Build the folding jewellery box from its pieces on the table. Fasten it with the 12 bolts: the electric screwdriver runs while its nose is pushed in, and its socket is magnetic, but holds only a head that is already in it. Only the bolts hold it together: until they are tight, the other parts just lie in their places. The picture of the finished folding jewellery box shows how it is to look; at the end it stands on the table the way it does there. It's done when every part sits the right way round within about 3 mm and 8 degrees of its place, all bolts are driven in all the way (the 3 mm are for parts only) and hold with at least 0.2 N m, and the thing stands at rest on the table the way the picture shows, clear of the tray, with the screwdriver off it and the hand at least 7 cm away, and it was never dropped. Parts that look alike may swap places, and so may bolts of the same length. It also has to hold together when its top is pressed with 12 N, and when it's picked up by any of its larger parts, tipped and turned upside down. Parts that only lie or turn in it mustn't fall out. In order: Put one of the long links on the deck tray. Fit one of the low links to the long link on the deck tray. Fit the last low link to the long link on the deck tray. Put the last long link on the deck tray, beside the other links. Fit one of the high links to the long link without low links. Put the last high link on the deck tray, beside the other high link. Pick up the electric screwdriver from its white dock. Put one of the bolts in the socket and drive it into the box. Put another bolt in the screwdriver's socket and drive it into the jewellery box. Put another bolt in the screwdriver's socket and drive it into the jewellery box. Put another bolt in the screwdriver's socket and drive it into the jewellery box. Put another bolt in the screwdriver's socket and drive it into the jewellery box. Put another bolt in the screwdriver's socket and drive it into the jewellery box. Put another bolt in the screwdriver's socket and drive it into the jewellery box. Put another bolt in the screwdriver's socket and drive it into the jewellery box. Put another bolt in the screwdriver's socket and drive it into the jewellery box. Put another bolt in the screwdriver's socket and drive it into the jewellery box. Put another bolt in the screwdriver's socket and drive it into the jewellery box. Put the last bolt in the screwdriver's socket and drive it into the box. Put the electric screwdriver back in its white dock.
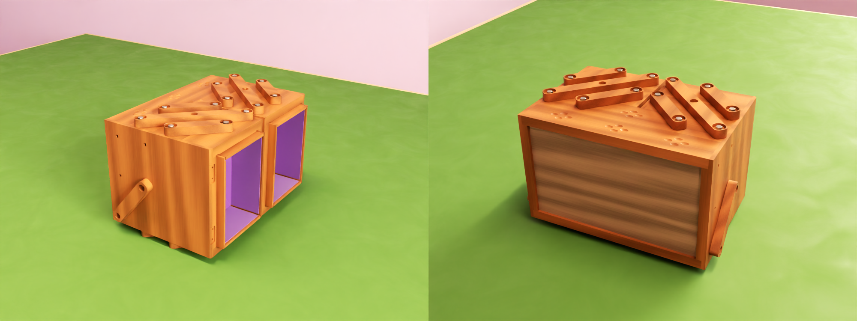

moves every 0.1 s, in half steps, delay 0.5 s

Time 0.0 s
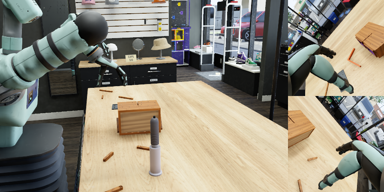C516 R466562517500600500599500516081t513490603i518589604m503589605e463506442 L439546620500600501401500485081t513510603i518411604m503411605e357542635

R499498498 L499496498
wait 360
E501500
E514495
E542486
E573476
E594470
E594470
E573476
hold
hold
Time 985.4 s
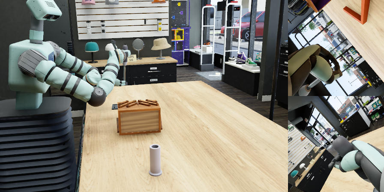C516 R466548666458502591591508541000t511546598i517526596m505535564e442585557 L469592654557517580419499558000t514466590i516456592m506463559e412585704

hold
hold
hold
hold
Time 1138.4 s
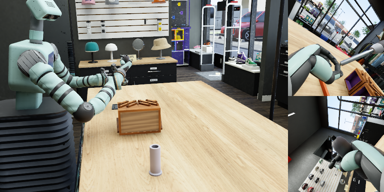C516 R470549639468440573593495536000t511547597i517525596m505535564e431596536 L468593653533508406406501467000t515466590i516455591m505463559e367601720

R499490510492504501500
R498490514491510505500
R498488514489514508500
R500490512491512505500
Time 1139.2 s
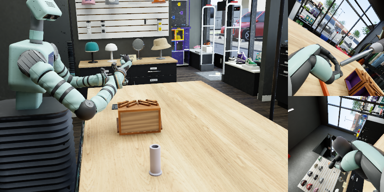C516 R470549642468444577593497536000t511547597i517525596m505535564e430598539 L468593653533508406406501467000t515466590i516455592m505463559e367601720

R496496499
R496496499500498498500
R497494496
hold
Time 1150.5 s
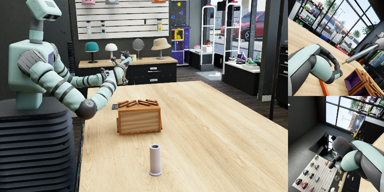C516 R470545641467448579593497537000t511547597i517525596m505535564e434592535 L468593653533508406406501467000t515465590i516456592m505463558e367601720

R501490494498502500500 L496498503506502499500t500493497i501507496
R506486487496506503500 L494500511512502500500t501489494i502511493m500500498
R511488482493514505500 L491504520520504499500t502486492i503513491m500500497
R517494477489522508500 L488506526528506498500t503483489i504516488m500500498
R526498470485526508500 L484506531532508497500t502487491i503513490m500501500
R533500461481528507500 L485508533532508499500t501494496i501506496m500500502
R537502452479526505500 L486508530535508501500t500503500i500497500m500502504
R543504447478524503500 L486510528535508501500i500498500m500499506
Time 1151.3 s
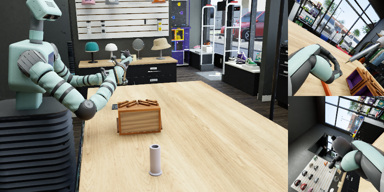C516 R472544639470450581594499534000t511547597i517525596m505535564e430597537 L467594655532514406405503468000t515464590i516457591m505463557e367596725

R544504445476524500500 L486512526535510501500t500505501i499495501m500499504
R544504445476526500500 L487516524535510501500t500503501i500498500
R543506447476526500500 L489518524535508501500t500503501i500497500
R539508448475524498500 L487520524533508503500t500502500i500498500
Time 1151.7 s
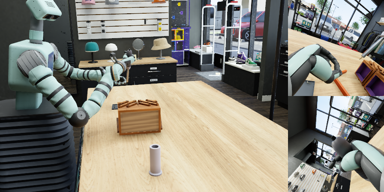C516 R478544634487458590598507517000t511547597i517525596m505535564e423605544 L465596661528533410404510474000t515464590i516457591m505464557e367586733

R538508446477524495500 L487522520533508503500
R540508445477526497500 L490524518535508503500
R539508448481524497500 L492526515535508503500
R532506457483520496500 L490528516535508505500e518482501
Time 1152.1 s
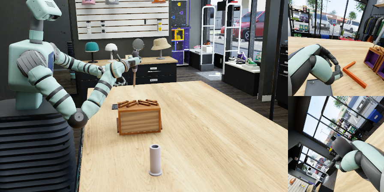C516 R490547621507476597599510495000t511547597i517525596m505535564e423604539 L462601668521558422402516485000t515468590i516453592m505463562e369569740

R518510471490514498500 L490530514533508505500
R506516487496506499500 L492532513533508505500
R500510498 L492534511535508507500
L491538509533508507500
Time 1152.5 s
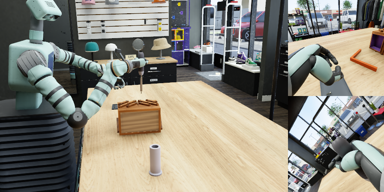C516 R500551609525493597597505475000t511547597i517525596m505535564e424602535 L460608674516577438401516495000t515470590i516451592m505463562e371563742

L493538509533508507500
L495538507533508505500
L495534505529506506500
L495530505525506506500
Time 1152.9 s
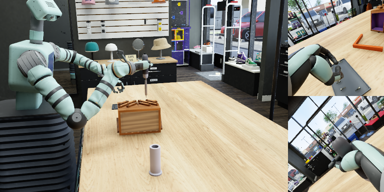C516 R504555604533498594594501467000t511547597i517525596m505535564e423603534 L458616678509591459401512505000t515470590i516451592m505463562e374562741

L497522505521504503500
L497514505514502502500
R498496498498500500500 L496506503
hold
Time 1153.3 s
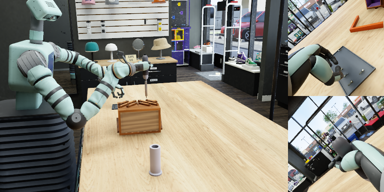C516 R504555604533498594594501467000t511547597i517525596m505535564e423603534 L457626681503598482401505513000t515470590i516451592m505463562e379566739

hold
hold
hold
hold
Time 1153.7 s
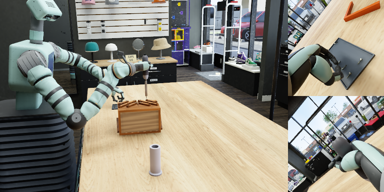C516 R504555604533498594594501467000t511547597i517525596m505535564e423603534 L456631682500600495401500516000t515470590i516451592m505463562e381568738

hold
hold
hold
hold
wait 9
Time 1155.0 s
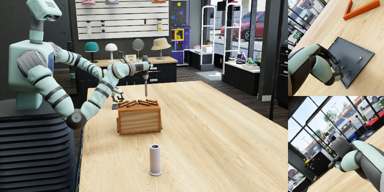C516 R504555604533499594594501467000t511547597i517525596m505535564e423603534 L456631682500600495401500516000t515470590i516451592m505463562e381568738

hold
hold
hold
hold
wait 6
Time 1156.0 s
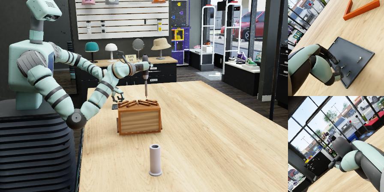C516 R504555604533499594594501467000t511547597i517525596m505535564e423603534 L456631682500600495401500516000t515470590i516451592m505463562e381568738

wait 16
Rt509512493
hold
hold
Rt508512494
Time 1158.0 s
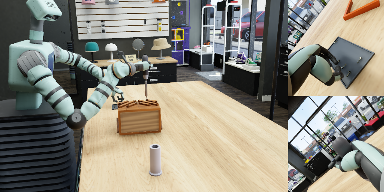C516 R504555604533499594594501467000t511547597i517525596m505535564e423603534 L456631682500600495401500516000t515470590i516451592m505463562e381568738

hold
hold
hold
hold
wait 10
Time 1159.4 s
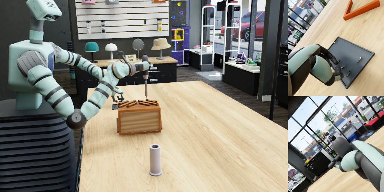C516 R504555604533499594594501467000t511547597i517525596m505535564e423603534 L456631682499600495401500516000t515470590i516451592m505463562e381568738

hold
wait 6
R500500502
R503504504
R502504502
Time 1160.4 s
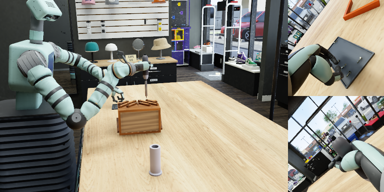C516 R504555604533499594594501467000t511547597i517525596m505535564e423603534 L456631682500600495401500516000t515470590i516451592m505463562e381568738

R500504500
R498502498
R498502498
R498502498
R498500500
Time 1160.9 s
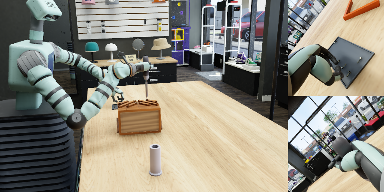C516 R505556605533499594594501467000t511547597i517525596m505535564e423603535 L456631682499600495401500516000t515470590i516451592m505463562e381568738

R498498500
hold
hold
hold
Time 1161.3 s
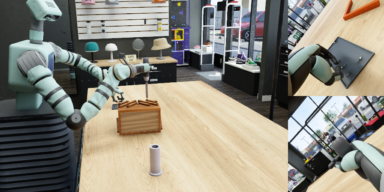C516 R505558605533499594594501467000t511547597i517525596m505535564e422604535 L456631682500600495401500516000t515470590i516451592m505463562e381568738

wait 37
R498500498
R498502498
R498504498
R498504498
R498504498
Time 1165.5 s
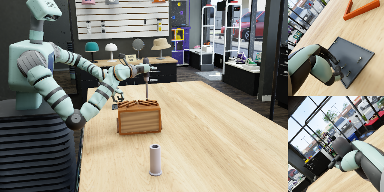C516 R505558605533499594594501467000t511547597i517525596m505535564e422604535 L456631682499600495401500516000t515470590i516451592m505463562e381568738

R498506498
hold
hold
hold
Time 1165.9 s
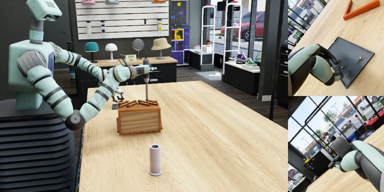C516 R505559605533499594594501467000t511547597i517525596m505535564e422604535 L456631682500600495401500516000t515470590i516451592m505463562e381568738

R500504498
hold
hold
hold
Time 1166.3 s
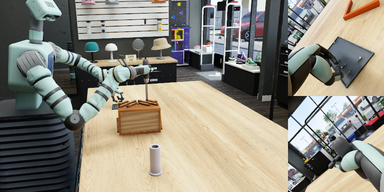C516 R505560605533499594594501467000t511547597i517525596m505535564e421604535 L456631682500600495401500516000t515470590i516451592m505463562e381568738

hold
R500504498
hold
hold
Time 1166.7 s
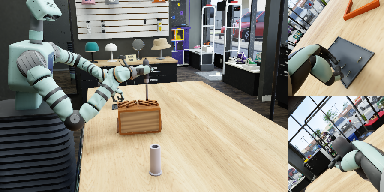C516 R505560605533500594594501467000t511547597i517525596m505535564e421604535 L456631682500600495401500516000t515470590i516451592m505463562e381568738

hold
hold
hold
R500504498
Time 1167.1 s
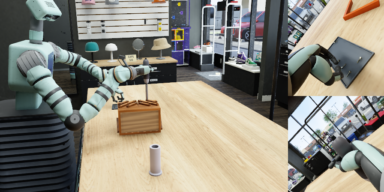C516 R505560605533500594594501467000t511547597i517525596m505535564e421604535 L456631682500600495401500516000t515470590i516451592m505463562e381568738

hold
hold
hold
hold
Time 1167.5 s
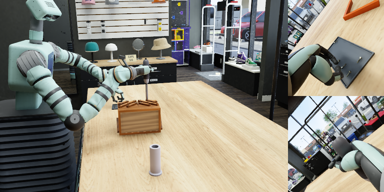C516 R505560605533500594594501467000t511547597i517525596m505535564e421605535 L456631682500600495401500516000t515470590i516451592m505463562e381568738

R497504496
hold
hold
R500504498
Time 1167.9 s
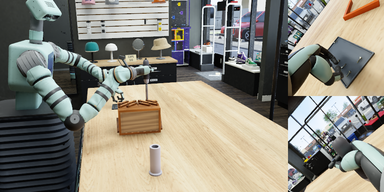C516 R505561605533500594594501467000t511547597i517525596m505535564e421605535 L456631682500600495401500516000t515470590i516451592m505463562e381568738

hold
hold
hold
hold
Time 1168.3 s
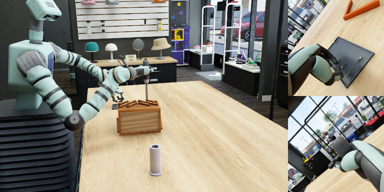C516 R505561605533500594594501467000t511547597i517525596m505535564e421605534 L456631682500600495401500516000t515470590i516451592m505463562e381568738

R500504498
hold
hold
hold
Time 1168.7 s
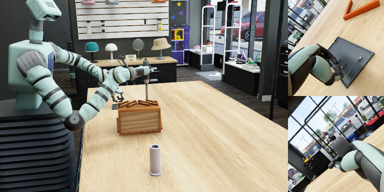C516 R505561605533500594594501467000t511547597i517525596m505535564e421605534 L456631682500600495401500516000t515470590i516451592m505463562e381568738

R500504498
hold
hold
R500504498
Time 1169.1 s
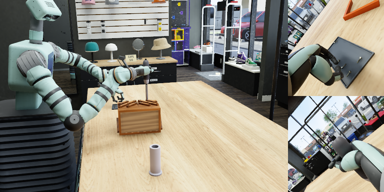C516 R505561605533500594594501467000t511547597i517525596m505535564e421605534 L456631682500600495401500516000t515470590i516451592m505463562e381568738

hold
Ri502493495
R500504498
hold
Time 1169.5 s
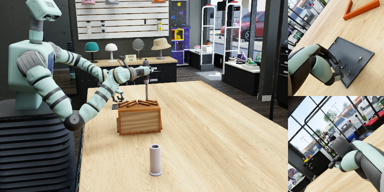C516 R505561605533500594594501467000t511547597i517525596m505535564e421605534 L456631682500600495401500516000t515470590i516451592m505463562e381568738

Ri501494496
R499506496
hold
R500504498i501493495
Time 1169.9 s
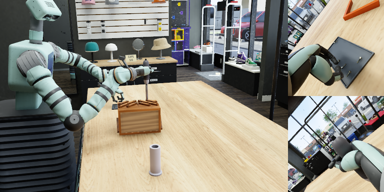C516 R505561605533500595595501467000t511547597i517525596m505535564e421605534 L456631682500600495401500516000t515470590i516451592m505463562e381568738

hold
hold
hold
hold
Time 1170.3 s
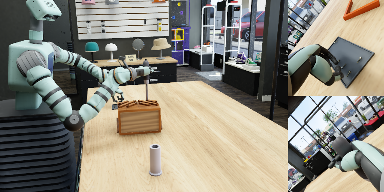C516 R505562605533500594594501467000t511547597i517526596m505535564e421605534 L456631682500600495401500516000t515470590i516451592m505463562e381568738

Ri502493495
hold
hold
Ri501494496
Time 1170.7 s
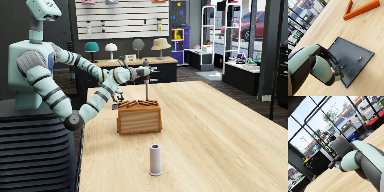C516 R505562605533500594594501467000t511547597i517526596m505535564e421605534 L456631682500600495401500516000t515470590i516451592m505463562e381568738

hold
Re461544615
Ri501493495
hold
